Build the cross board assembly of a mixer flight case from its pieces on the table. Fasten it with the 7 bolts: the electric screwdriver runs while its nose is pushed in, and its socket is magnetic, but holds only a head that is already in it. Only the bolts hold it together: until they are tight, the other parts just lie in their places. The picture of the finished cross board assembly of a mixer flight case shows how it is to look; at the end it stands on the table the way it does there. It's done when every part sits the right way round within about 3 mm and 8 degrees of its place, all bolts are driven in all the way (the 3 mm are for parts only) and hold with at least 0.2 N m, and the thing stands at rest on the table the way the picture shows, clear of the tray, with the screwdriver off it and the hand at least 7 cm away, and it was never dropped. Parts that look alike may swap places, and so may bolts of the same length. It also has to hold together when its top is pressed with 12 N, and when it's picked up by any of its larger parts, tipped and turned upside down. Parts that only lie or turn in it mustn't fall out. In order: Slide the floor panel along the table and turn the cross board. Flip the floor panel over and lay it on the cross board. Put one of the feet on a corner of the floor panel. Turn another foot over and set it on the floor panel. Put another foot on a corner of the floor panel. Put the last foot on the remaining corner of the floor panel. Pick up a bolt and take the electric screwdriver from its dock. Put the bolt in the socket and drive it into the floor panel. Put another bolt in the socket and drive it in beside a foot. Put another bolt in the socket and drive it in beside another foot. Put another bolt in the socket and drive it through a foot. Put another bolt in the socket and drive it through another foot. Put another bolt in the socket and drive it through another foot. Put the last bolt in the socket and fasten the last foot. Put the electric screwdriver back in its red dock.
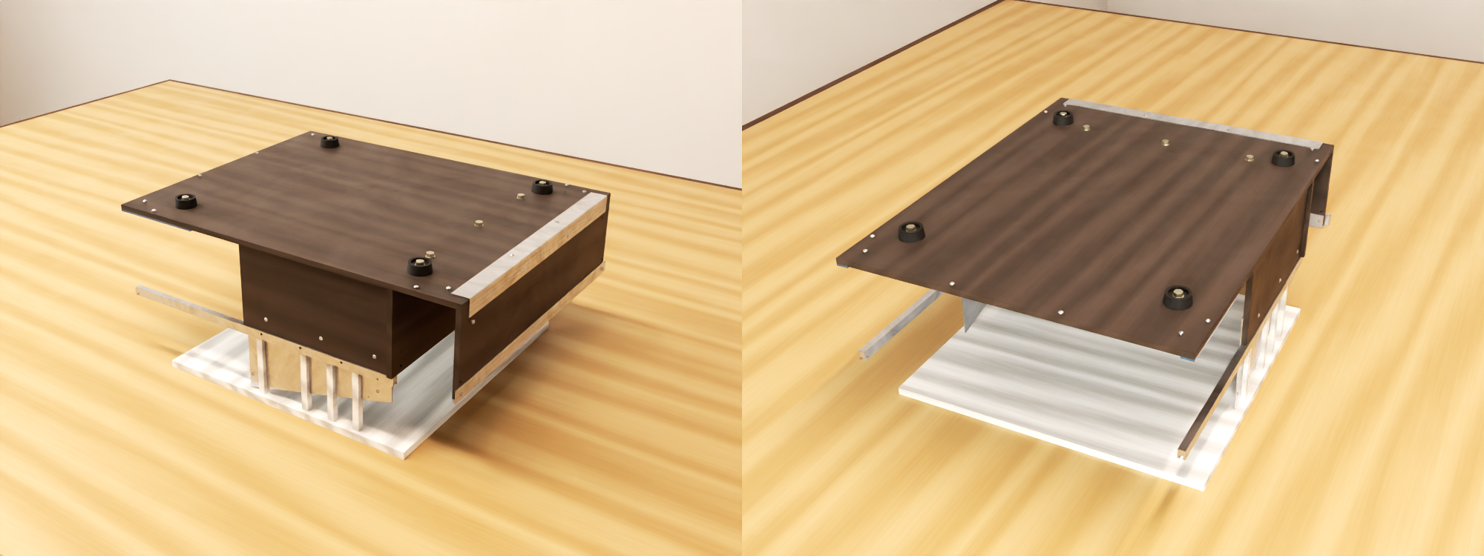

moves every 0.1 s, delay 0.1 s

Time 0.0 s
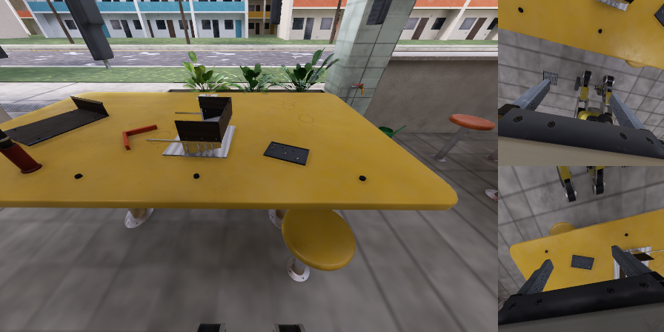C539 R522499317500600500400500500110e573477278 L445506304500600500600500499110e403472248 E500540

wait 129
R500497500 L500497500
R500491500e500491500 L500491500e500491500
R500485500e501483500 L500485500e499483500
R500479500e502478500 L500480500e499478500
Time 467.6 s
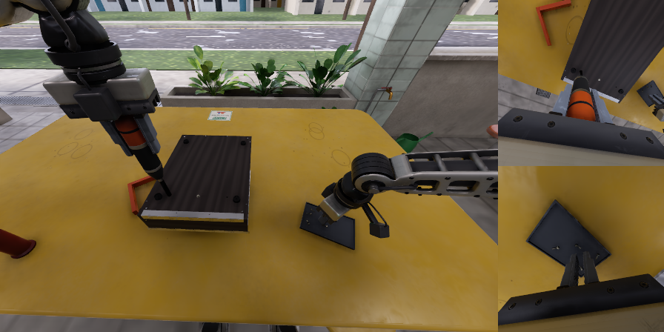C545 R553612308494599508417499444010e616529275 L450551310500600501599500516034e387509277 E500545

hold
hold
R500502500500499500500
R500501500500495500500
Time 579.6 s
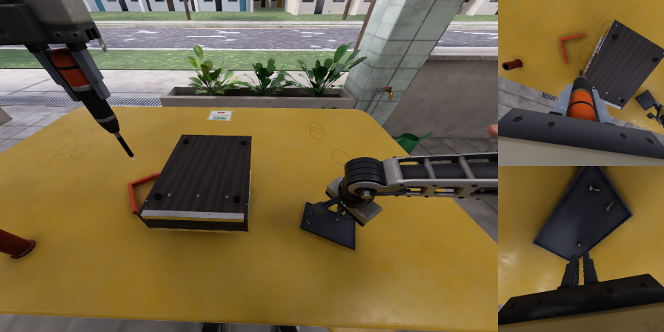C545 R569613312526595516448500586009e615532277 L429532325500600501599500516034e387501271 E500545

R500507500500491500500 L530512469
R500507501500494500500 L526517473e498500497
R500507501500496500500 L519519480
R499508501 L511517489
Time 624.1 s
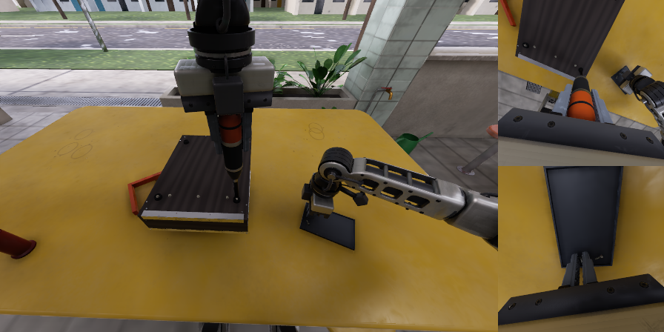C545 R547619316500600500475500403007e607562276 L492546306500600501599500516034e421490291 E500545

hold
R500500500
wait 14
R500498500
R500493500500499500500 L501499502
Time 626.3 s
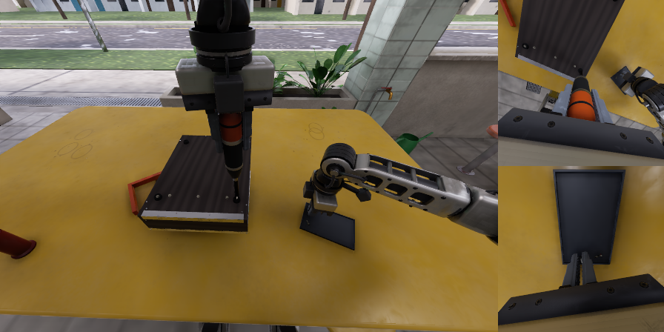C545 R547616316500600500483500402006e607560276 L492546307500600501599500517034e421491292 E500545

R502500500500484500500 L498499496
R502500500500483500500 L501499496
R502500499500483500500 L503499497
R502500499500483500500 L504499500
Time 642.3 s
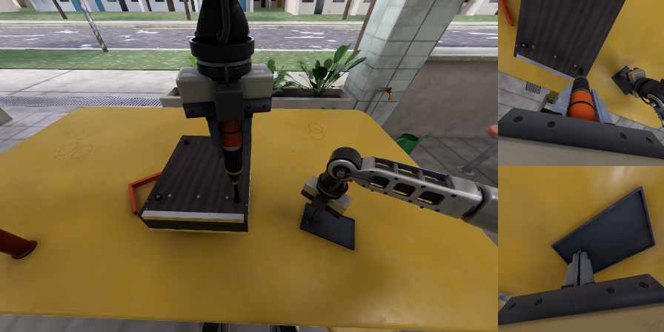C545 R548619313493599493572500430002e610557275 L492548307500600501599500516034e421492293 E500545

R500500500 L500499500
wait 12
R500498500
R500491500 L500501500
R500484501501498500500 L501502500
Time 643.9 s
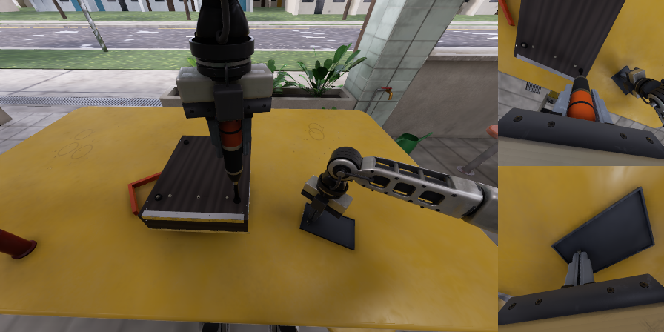C545 R548618313493599492572500430002e610557275 L492548306500600501599500516034e421492293 E500545

R498479501502494499500 L500503500
R497476502503490498500 L500504500
R496475502504486497500 L500504500
R496475502505484497500 L501504500
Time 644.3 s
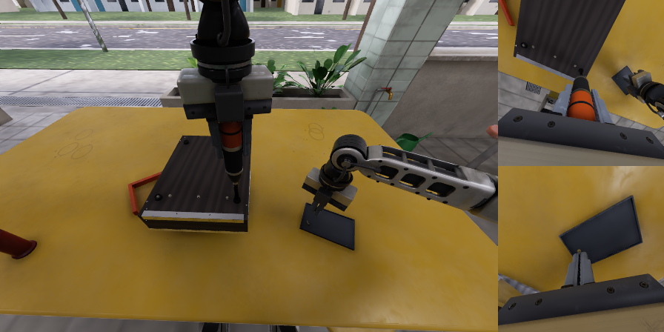C545 R547609313495600496579501438002e611554276 L492548306500600501599500516034e421493293 E500545

R496474503505483497500 L501504500
R496474505505483497500 L501504501
R496475505505483498500 L500504501
R496475504505483498500
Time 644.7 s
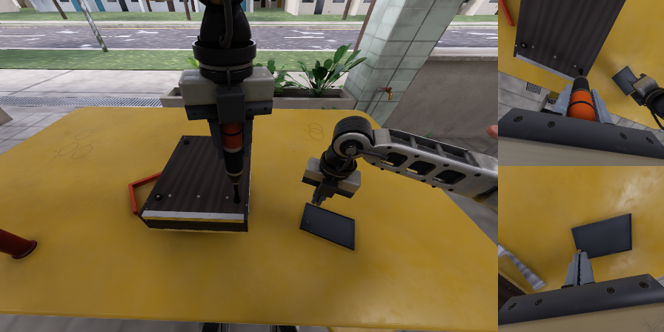C545 R545598315500600503592501460002e609550280 L492549307499600501599501516034e421493293 E500545

R495474503505483498500
R495474503506483498500 L500503500
R494474503506483499500
R494474503506483500500
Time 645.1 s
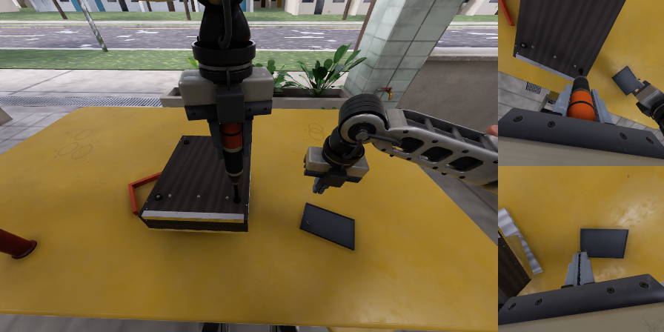C545 R543586316501599512599501485002e609546282 L492549307500600501599500516034e421493293 E500545

R494474504506483500500 L500504500
R494475504506483500500
R492476504505483500500
R491478505505483501500
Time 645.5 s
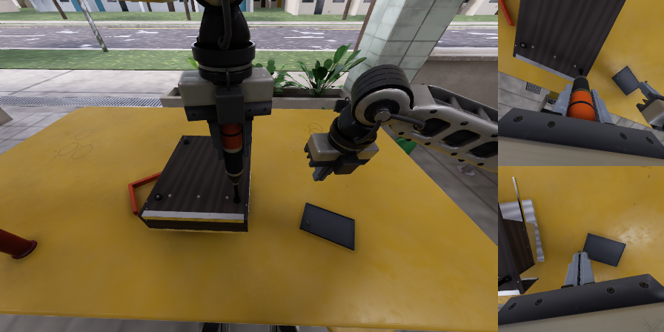C545 R541577317497598519600501508002e608541283 L492549307500600501599500516034e421493293 E500545

R489481505506483502500
R486485506506483502500
R482490507506483502500
R478493509505483503500
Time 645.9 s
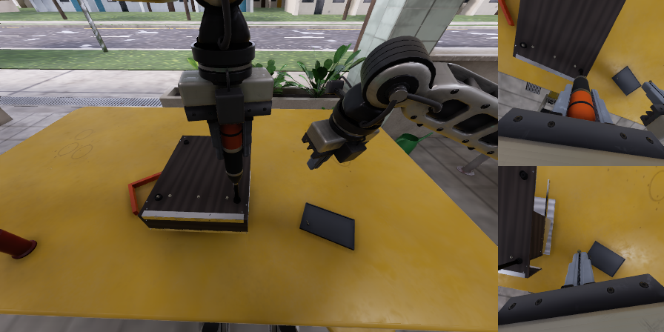C545 R535568320488596527593501536002e607538285 L492549307500600501599500516034e421493293 E500545

R475496510505483503500e491499508
R473498510505483504500
R473500509505483504500
R473500508505483504500
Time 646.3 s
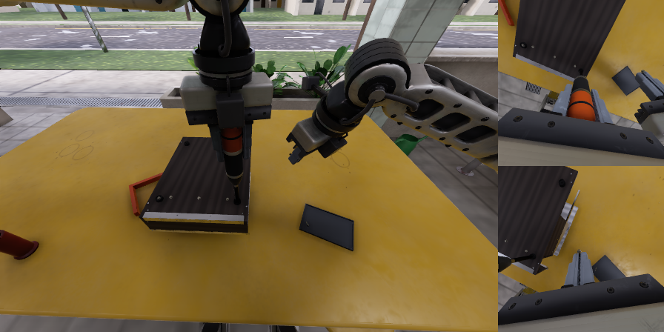C545 R524567324476593529581502559002e603540289 L492550307500600501599500516034e421493293 E500545

R473500509505483505500
R473500509504483505500
R473500509504483505500
R474501508504483505500
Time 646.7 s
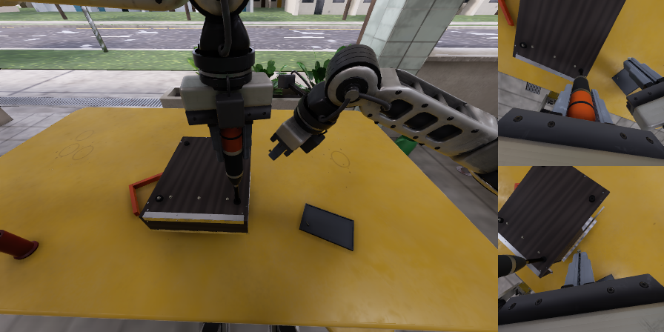C545 R512567327463589527563502578002e599542292 L492550307500600501599500516034e421493293 E500545

R476504507504484505500
R478507506503484505500
R480510506503483506500
R481514505503483506500
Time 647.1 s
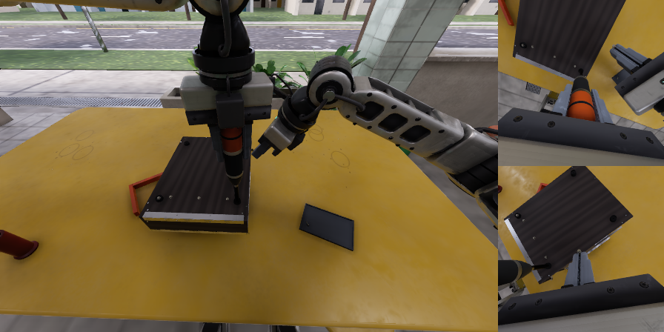C545 R502569330451584521541501591002e594546294 L492550307500600501599500516034e421493293 E500545

R482517504502483506500
R484519504502483506500
R486519503502485505500
R488517502502487504500
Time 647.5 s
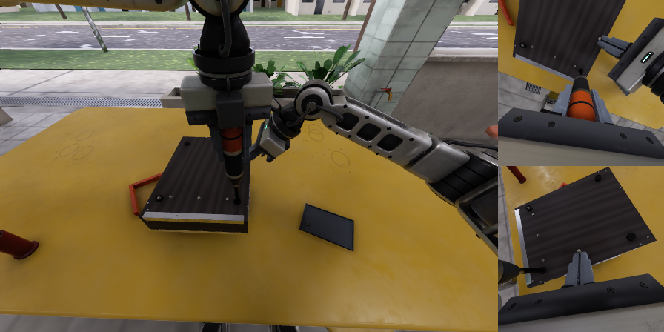C545 R495577332439579510517501599002e590552295 L492550307500600501599500516034e421493293 E500545

R492515501501491503500
R495515501501494502500
R498513500
R499510500
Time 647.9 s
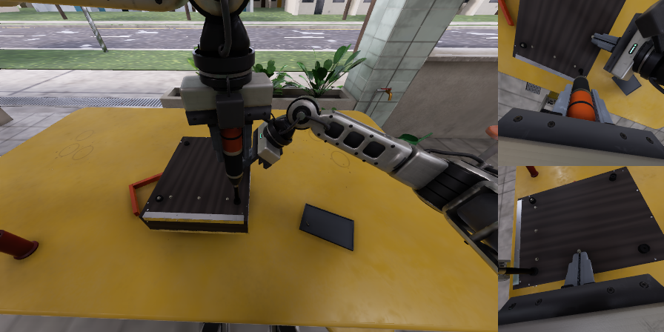C545 R491583332435576503504500600002e587557294 L492550307500600501599500516034e421494293 E500545

hold
hold
hold
hold
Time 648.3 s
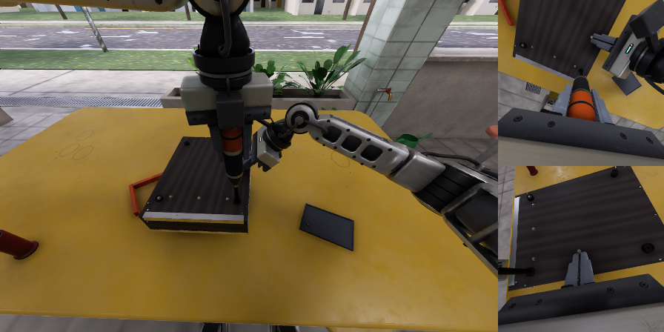C545 R491585332435576503504499600002e587558294 L492550307500600501599500516034e421494293 E500545

hold
hold
L500503500
L500504500
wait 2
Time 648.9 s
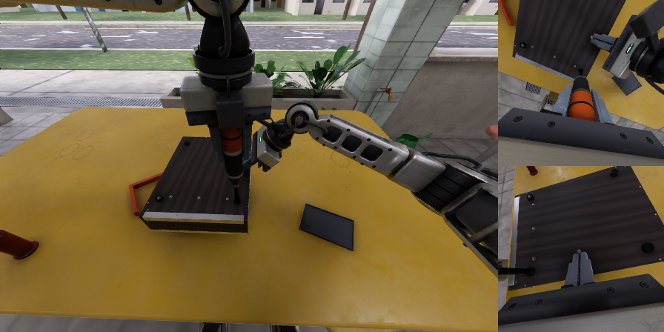C545 R491585332436576503504499600002e587558294 L492551306500600501599500516034e421494293 E500545

hold
hold
hold
hold
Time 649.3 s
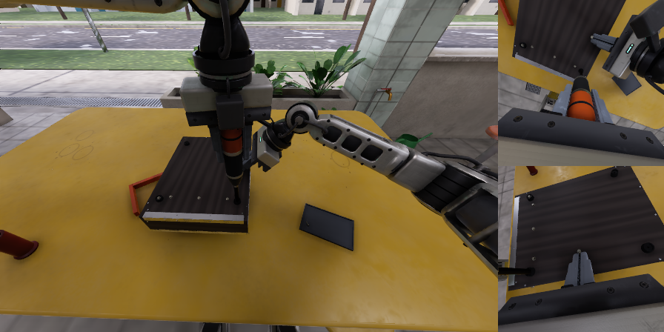C545 R491585332436576503505499600002e587558294 L492551307500600501599500516034e421494293 E500545

L501503500
hold
hold
L500503500
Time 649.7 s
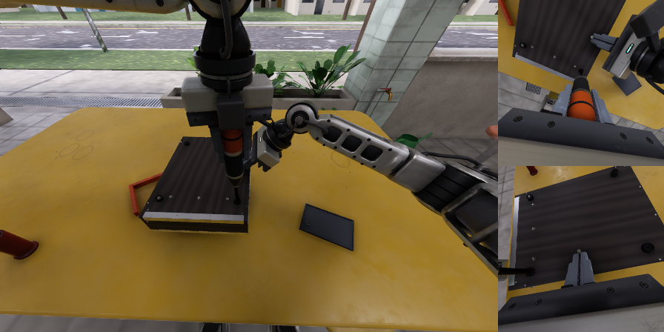C545 R491585332436576503505499600002e587558294 L492551306499600501599500516034e421494294 E500545

hold
hold
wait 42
L500501500
L500498500500499499500
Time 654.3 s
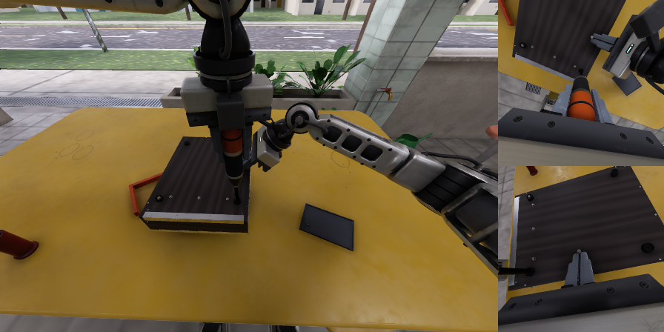C545 R491585332436576503505499600002e587558294 L492551307500600501599500516034e421494293 E500545

L500495500500497499500
L501494500500495500500
L502485500500495500500
L503474501
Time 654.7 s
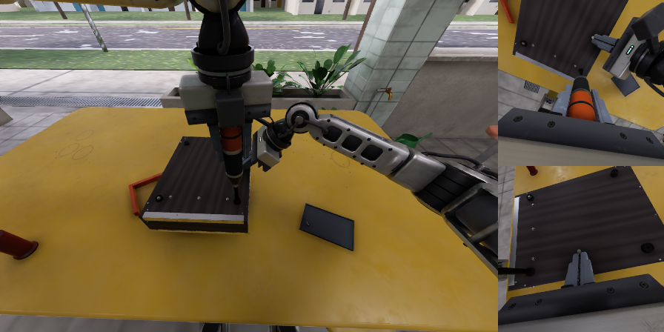C545 R491585332436576503504500600002e587558294 L492550306500600501598500520034e421493293 E500545

R503498499 L503475502
R507493499 L502487501
R511487499500500502500
R514483498500500506500
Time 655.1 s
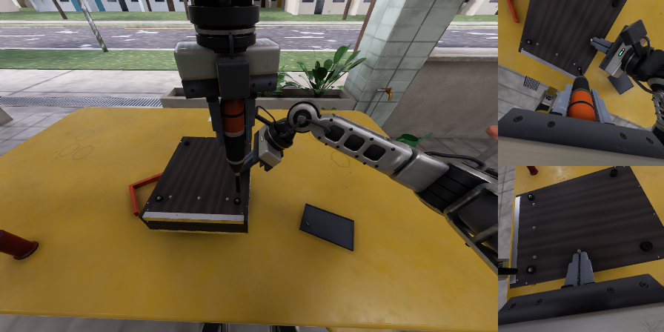C545 R493584332436576503505499600002e588557293 L493541307500600501597500523034e422490292 E500545

R516484497500500510500
R516488497500499513500
R514491497500499516500
R514493496501500517500
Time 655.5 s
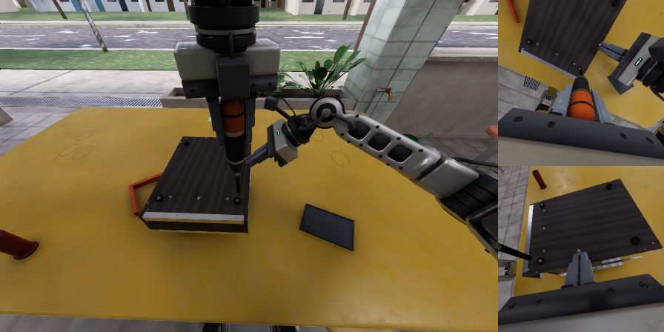C545 R499577331426567503504500600002e596558288 L493541307500600501597500522034e422490292 E500545

R514495496501500517500
R514497497501500517500
R514500498501500517500 L507493506
R514502497501500517500 L520481517500501500500
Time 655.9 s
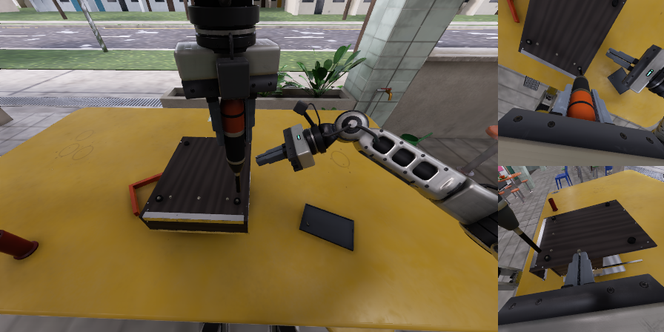C545 R505575330411546504504500600002e603565277 L493541307500600501597500522034e422490292 E500545

R514504497500500517500 L531477527500503500500
R513505498500500516500 L535482532500503500500e543497506
R511505498501500515500 L533492532500503500500
R510505498501500513500 L528500528501503500500
